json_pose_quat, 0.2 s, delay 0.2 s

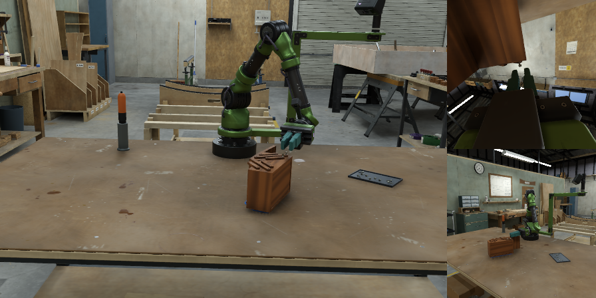R 423 146 149, 91 -40 -13, 41 91 0, 13. Camera 1688 -30 473, -97 -1 -26, -1 100 3
{"arm": {"position": [0.423, 0.146, 0.149], "rotation": [0.645, 0.156, 0.735, -0.136], "gripper": 0.013}}

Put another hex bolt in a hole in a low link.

{"arm": {"position": [0.408, 0.180, 0.153], "rotation": [0.569, 0.272, 0.749, -0.203], "gripper": 0.024}}
